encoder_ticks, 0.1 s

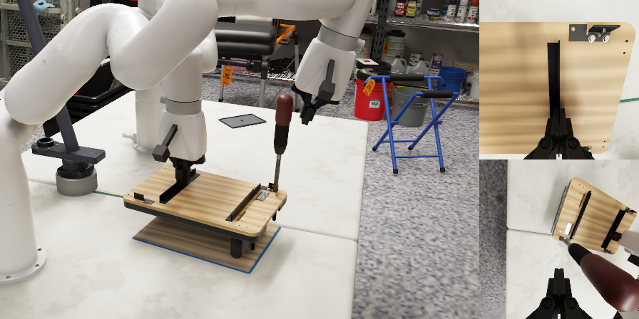R joints 21 45 20 42 -6 106 114, 568 -11 287, -25 0 -97, -95 -20 24, 0. L joints 35 8 23 127 -4 46 -38, 311 -61 123, 0 -1 -100, -99 14 0, 1. Camera 670 -1010 610, -22 89 -40, 96 26 5
2286,2562,2271,2524,1985,3258,3344,0,2445,2133,2306,3496,2006,2566,1615,1

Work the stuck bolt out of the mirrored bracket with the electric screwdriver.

2286,2563,2271,2524,1985,3258,3344,0,2445,2132,2306,3494,2006,2570,1616,0
